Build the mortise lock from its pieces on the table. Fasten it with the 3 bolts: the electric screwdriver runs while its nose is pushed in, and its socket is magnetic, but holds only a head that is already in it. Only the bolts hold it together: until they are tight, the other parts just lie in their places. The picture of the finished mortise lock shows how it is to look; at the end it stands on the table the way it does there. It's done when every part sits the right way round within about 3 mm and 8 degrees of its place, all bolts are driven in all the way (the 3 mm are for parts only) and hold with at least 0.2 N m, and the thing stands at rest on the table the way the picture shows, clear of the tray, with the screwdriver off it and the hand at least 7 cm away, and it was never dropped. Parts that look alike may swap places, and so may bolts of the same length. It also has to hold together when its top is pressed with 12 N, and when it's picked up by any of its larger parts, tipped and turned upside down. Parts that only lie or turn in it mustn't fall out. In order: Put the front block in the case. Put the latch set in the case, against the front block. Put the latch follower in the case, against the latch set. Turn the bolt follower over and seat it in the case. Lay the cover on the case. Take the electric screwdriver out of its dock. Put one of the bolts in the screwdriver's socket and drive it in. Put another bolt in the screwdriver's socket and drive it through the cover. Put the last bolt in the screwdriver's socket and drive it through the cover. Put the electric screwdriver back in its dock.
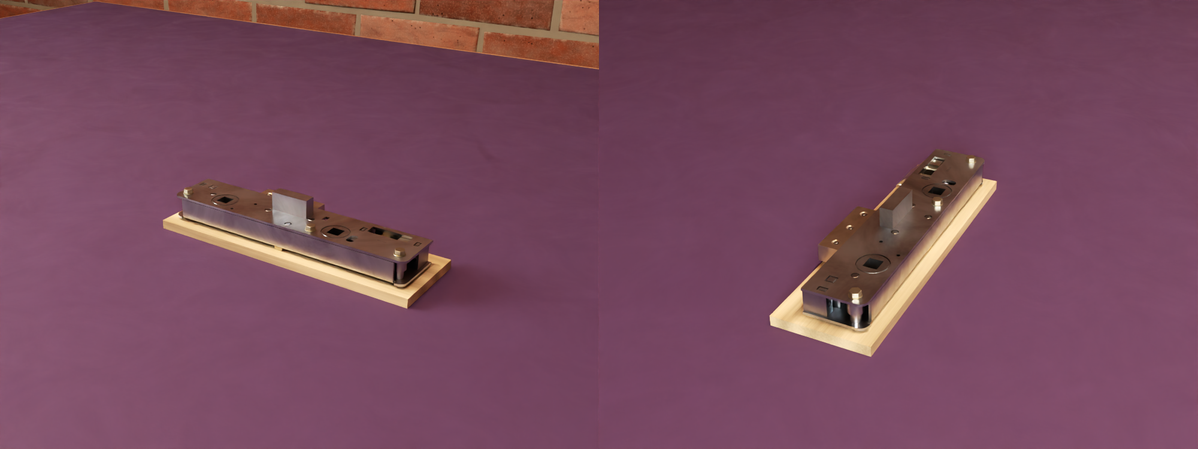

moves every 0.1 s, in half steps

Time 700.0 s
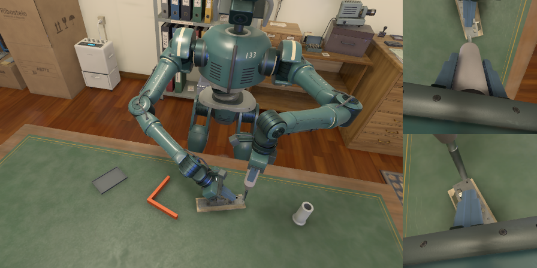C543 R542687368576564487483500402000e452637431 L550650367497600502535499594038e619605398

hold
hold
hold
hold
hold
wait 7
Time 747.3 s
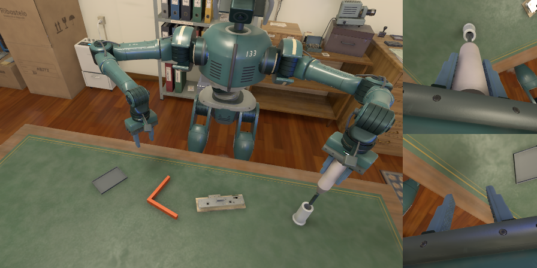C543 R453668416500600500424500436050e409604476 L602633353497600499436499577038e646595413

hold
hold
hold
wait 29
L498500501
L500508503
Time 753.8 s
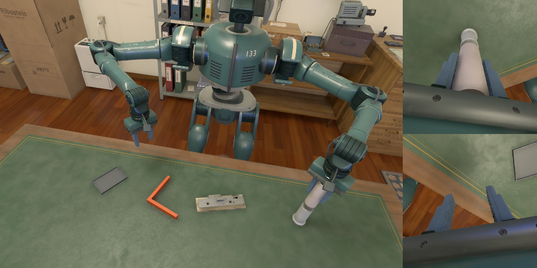C543 R453668417500600501423500436050e409604476 L602659354497600498436500577038e648605414

L500498500
hold
hold
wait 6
L500500500500500500520
hold
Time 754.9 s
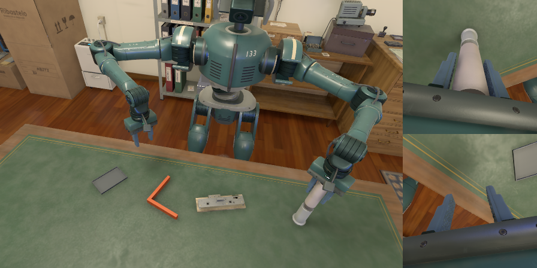C543 R453668417500600501423500436050e409604476 L602659354497600498436500577047e648605414

hold
hold
hold
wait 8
L500488500
L501472502
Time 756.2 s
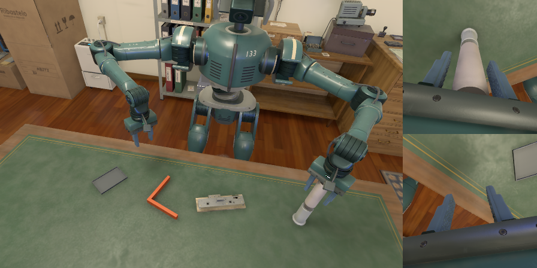C543 R453668417500600501423500436050e409604476 L602657354498600498436500577058e648605414

L500448500
L500430500
L499418498
L500416500
L500428500
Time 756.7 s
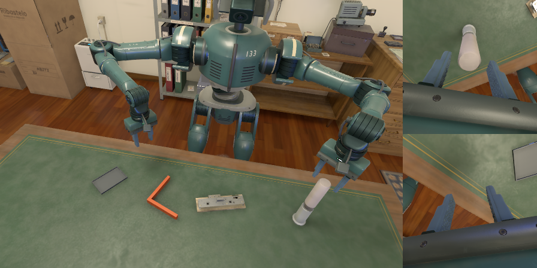C543 R453668417500600501423500436050e409604476 L602638354497600498436500577058e647599414

L500446500
L500470500
L500488500
hold
hold
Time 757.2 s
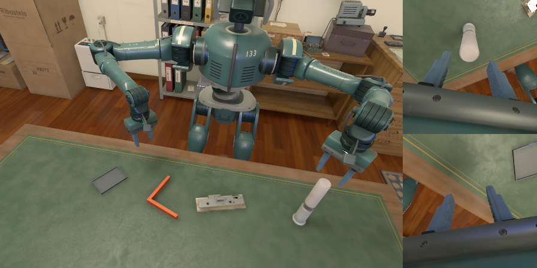C543 R453668417500600501423500436050e409604476 L602632354498600498436500577058e646596413

hold
hold
hold
hold
hold
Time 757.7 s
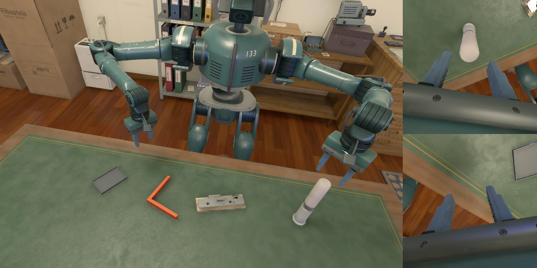C543 R453668417500600501423500436050e409604476 L602632354498600498436500577058e646596413

done
